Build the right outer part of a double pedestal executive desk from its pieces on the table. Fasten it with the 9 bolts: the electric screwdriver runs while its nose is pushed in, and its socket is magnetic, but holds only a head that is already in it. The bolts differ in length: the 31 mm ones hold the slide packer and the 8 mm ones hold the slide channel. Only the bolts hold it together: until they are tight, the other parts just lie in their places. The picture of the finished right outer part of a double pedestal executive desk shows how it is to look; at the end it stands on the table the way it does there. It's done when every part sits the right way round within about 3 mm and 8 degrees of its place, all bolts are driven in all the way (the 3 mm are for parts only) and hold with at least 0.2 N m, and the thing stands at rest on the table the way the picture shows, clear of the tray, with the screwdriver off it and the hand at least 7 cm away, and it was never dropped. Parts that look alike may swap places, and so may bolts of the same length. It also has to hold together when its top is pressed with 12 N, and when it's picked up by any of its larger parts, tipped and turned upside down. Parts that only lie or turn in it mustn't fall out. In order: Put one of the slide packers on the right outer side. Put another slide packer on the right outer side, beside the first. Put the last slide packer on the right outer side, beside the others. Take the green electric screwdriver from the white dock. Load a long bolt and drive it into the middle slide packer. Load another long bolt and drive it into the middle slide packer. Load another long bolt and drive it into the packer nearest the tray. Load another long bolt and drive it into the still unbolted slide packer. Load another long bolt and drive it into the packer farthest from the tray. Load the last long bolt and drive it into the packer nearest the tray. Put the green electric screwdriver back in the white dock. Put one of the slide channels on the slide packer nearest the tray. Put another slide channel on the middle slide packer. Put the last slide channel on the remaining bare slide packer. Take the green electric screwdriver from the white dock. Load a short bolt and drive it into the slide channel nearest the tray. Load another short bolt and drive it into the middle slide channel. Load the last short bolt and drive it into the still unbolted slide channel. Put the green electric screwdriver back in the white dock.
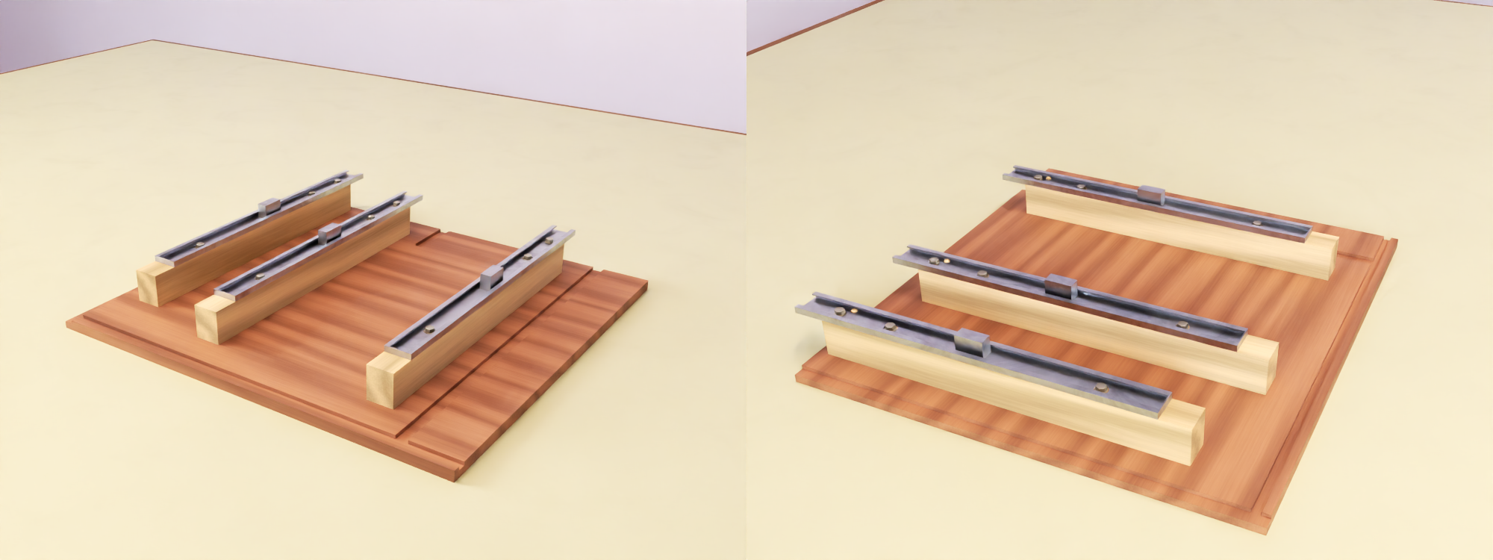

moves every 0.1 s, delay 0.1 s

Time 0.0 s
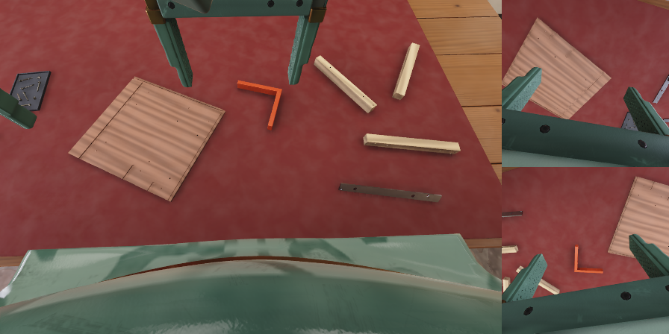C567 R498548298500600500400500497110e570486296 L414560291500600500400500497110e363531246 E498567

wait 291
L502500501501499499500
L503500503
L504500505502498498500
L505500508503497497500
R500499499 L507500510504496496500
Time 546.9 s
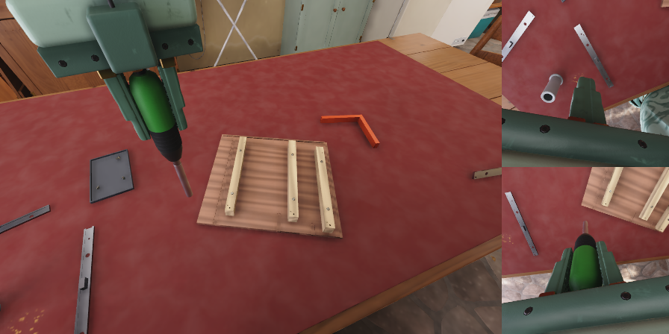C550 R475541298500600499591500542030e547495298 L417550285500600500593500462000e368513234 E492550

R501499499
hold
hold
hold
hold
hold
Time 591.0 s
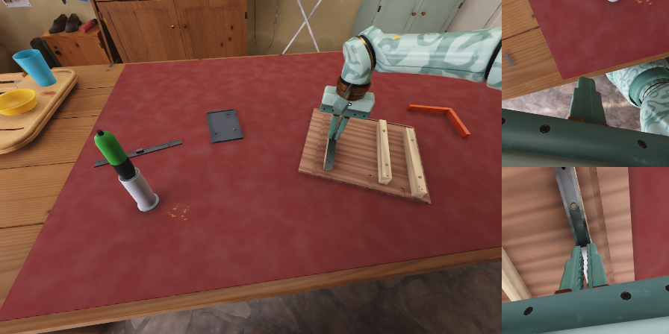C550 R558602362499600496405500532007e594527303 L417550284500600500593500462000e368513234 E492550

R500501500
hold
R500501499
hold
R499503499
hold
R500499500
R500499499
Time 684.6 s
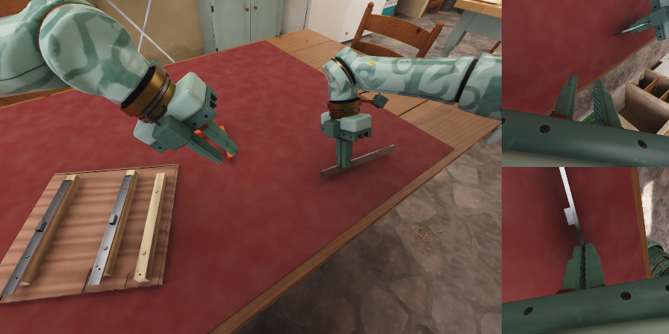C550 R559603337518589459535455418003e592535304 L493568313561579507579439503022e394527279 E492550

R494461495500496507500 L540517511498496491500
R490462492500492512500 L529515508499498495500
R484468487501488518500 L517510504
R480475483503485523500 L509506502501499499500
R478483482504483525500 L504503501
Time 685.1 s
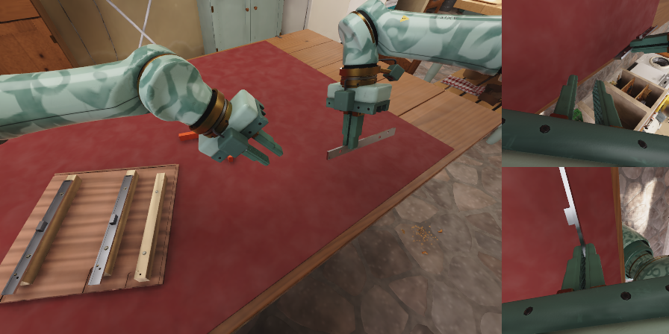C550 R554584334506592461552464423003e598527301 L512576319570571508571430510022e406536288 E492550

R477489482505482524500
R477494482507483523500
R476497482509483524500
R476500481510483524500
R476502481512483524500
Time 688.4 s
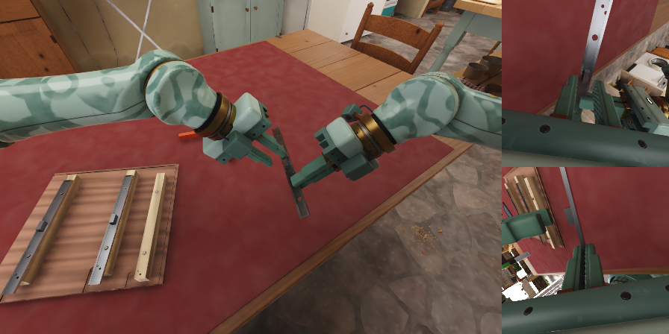C550 R521582308430571490570571509003e623548279 L513577319570571509570429510022e407537288 E492550

L501500499
L503501500
L506504500499500501500
L509507499499500502500
L510508499
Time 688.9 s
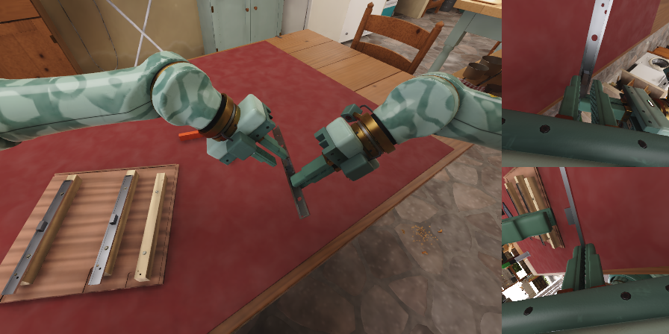C550 R521582308430571490570571509003e623548279 L515578319569572509571430510015e408537289 E492550

L509508500
L507506500
L505504500
hold
hold
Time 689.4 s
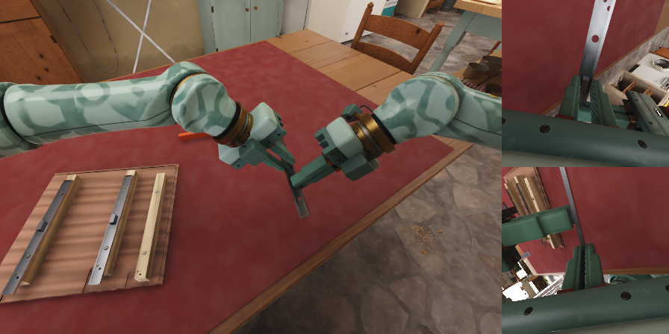C550 R521582308430571490570571509003e623548279 L519582320569572509571431510015e413539291 E492550

L500499499500500500485
hold
hold
hold
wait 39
R500500500500500500514
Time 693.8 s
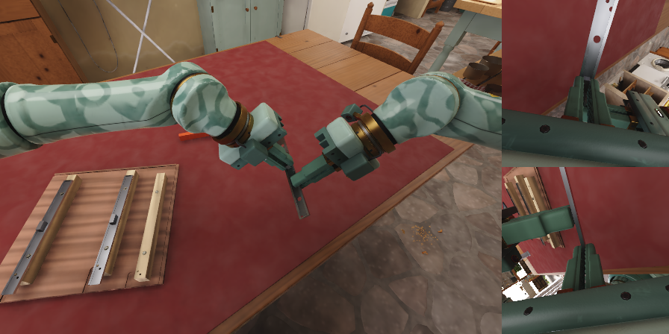C550 R521582308430571490570571509003e623548279 L519582320569572509572431510007e413539291 E492550

R500500500500500500511
hold
hold
R500499499
R502497500
R505494501
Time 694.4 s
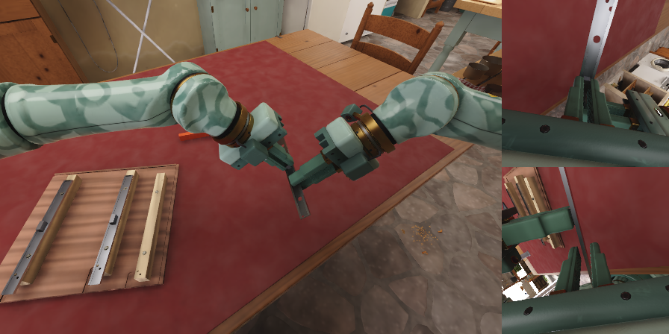C550 R521582308430571490570571509014e623548279 L519582320569572508571431510007e413539291 E492550

R512488502 L499499500501501500500
R520481502 L498499499501502501500
R526475501502499498500 L494497498504505502500
R531472500504497494500 L490494496508509504500
R533472498506494489500 L485491494513514506500
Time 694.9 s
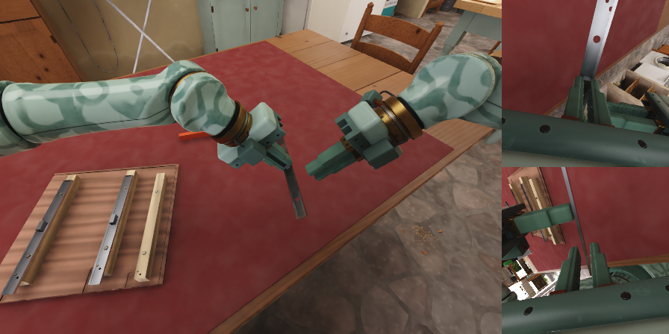C550 R529575309431571491571570510014e627544274 L517581319568573508573432506007e412538290 E492550

R533475496508491484500e503479496 L482489493516519508500
R534476494510487479500 L480488493516522509500
R536476493511485476500 L479489493516523509500
R537476494511484474500 L479491493516523509500
R536477494509483474500 L479494492515523509500
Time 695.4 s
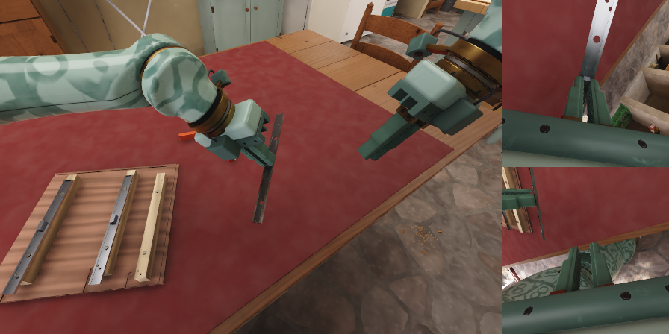C550 R548561307457590494584542534014e628533272 L508576316560580507575447462007e407530288 E492550

R534478494507484476500 L478498492515524509500
R530480494505487479500 L478501492514525509500
R522485495503490485500 L479501492514525509500
R514490497501494490500 L479501492513525509500
R508495499501497494500 L478501493512525509500
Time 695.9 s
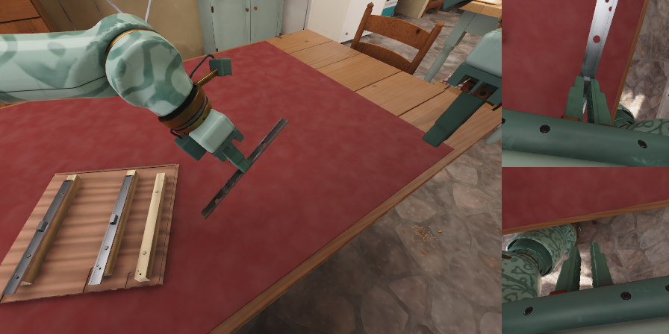C550 R564550304494600499581505558014e626523273 L496575313549587505555474420007e402523284 E492550

L479501493511526508500
R500499499 L480501492511525508500e493489492
L480502492510525508500
L479503492509525508500
L478506492509526508500
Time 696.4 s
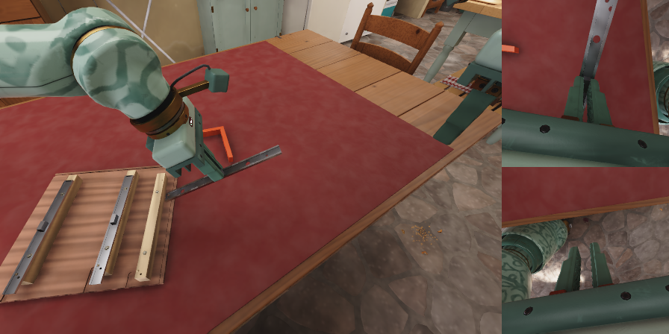C550 R566549304500600500580501560014e626521273 L485577309538593504513499401007e397519280 E492550

L478506493508527508500
L478506493507528508500
L478506493507529508500
L478507493507528508500
L478507492506528508500
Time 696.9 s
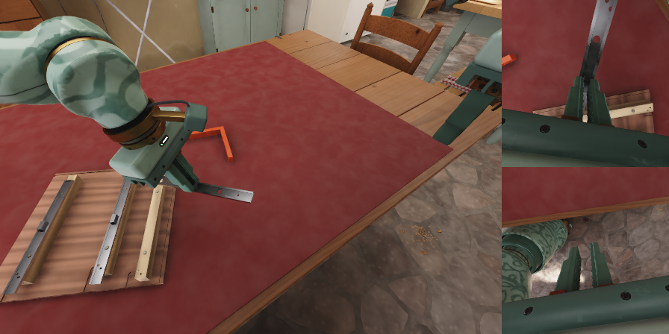C550 R566550304500600500580501560014e626521273 L473580306526597502461512409007e393516276 E492550

L479506492505529508500e496491493
L478507492504529508500
L478507491503528508500
L478507491502529508500
L479506493502529508500
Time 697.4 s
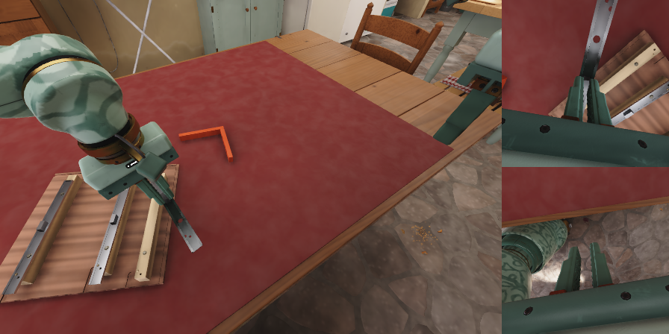C550 R566549304500600500580501560014e626521273 L461584301513599501419511442007e390513271 E492550

L480505494501527507500
L483505494500523506500
L487504495500517504500
L492502497500511503500
L495500498
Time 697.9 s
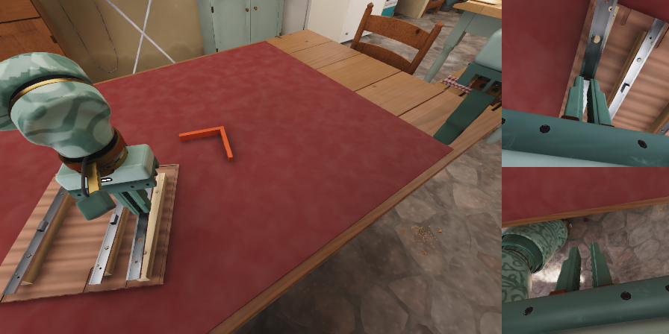C550 R566549304500600500580501560014e626521273 L451587298502600499401501485007e388511269 E492550

L499500499500502501500
hold
hold
hold
hold
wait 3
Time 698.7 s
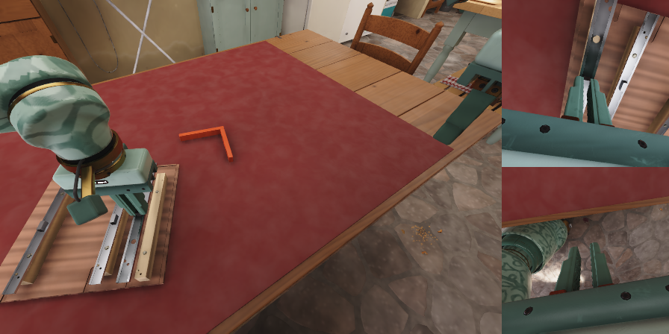C550 R566549304500600500580500560014e626521273 L450588298500600499401500490007e388510268 E492550

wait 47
L499502499
L499506499
L499512500501500499500
L499518500
L499520499
L500518500e503506506
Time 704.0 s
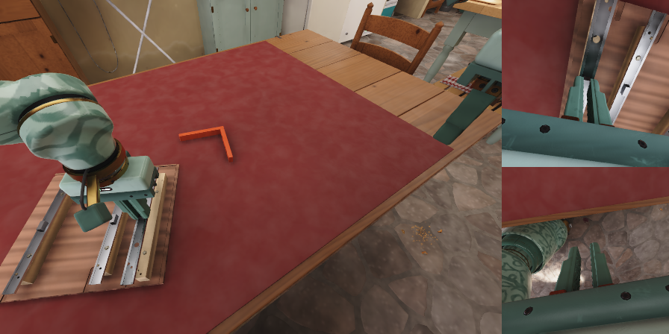C550 R566549304500600500580500560014e626521273 L450592298500600500401500490007e387514269 E492550

Re500499500 L500513500
L500506499e501502502
R500498498500500500500e500497499 L500501498
Le499504500
hold
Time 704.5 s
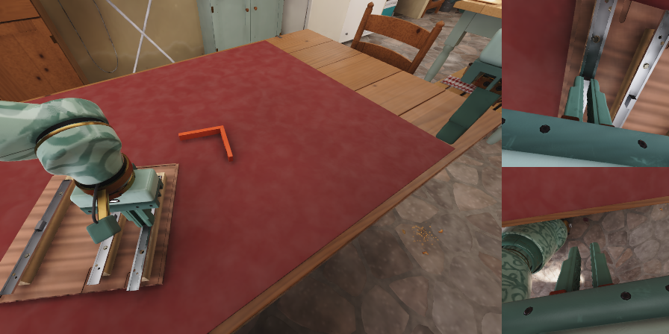C550 R566549304500600499580501560014e626521273 L450598297500600500401500490007e388515271 E492550

hold
hold
R500500500
hold
hold
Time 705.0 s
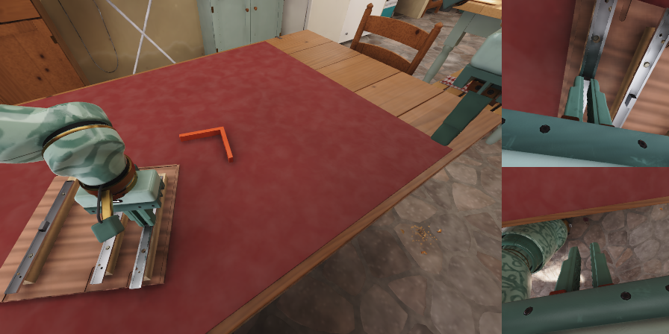C550 R566550304500600499580501560014e626522274 L449600298501600500401500490007e388517271 E492550

hold
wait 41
L500500500
L500502500
L500503500500500501500
L500504499
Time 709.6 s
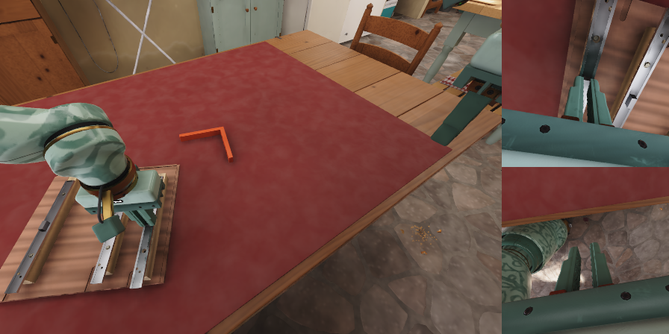C550 R566550304500600499580501560014e626522274 L449601298500600500401500490007e388517272 E492550

L500505499
L500505500
L500503500
L500503500
hold
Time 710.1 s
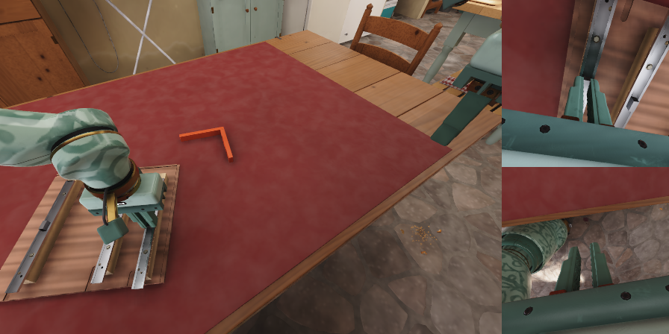C550 R566550305500600499580501560014e626522274 L450602299500600500401500490007e389518273 E492550

L500500500
hold
hold
hold
hold
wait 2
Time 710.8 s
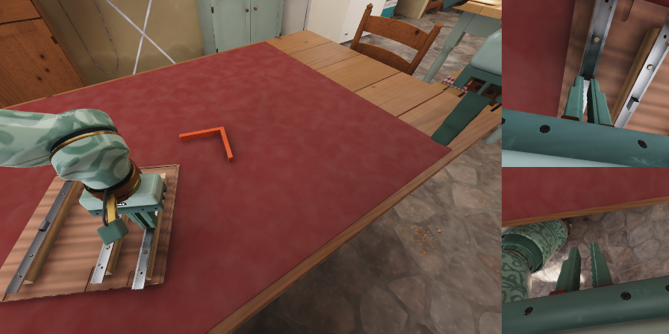C550 R566550304500600499580501560014e626522274 L450602298500600500401500490007e388518273 E492550

hold
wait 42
L500500500500500500515
L500500500500500500506
hold
L500499499
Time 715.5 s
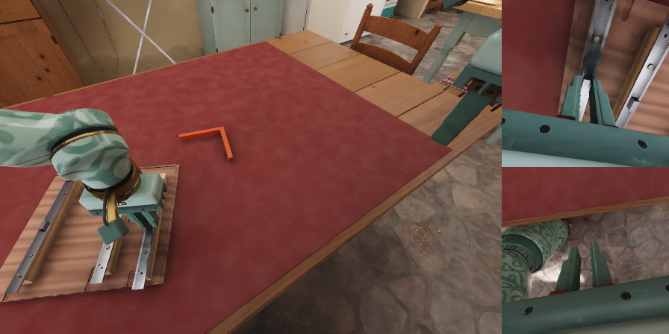C550 R566550304500600499580501560014e626522274 L450602298500600500401500490013e389518273 E492550

L500498499
L500496499
R498499499 L500490499
R494499499 L500482499
R487500498500501500500 L500475499500499500500
